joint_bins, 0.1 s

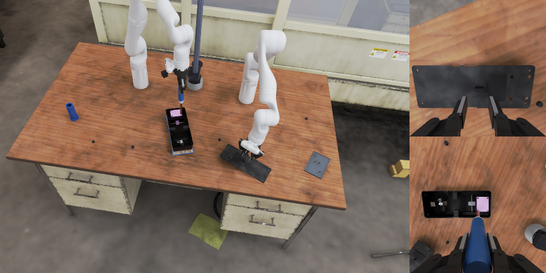R joints 63 15 17 97 -4 69 -115, 320 -26 1028, 1 -1 -100, -94 -34 0, 30. L joints -5 40 3 93 -9 51 36, 542 354 847, -5 -10 -99, -39 -91 11, 34. Camera 1488 197 2151, -62 -4 -79, -14 99 5

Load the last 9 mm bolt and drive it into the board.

128 128 128 128 128 128 128 59 128 128 128 128 128 128 128 102
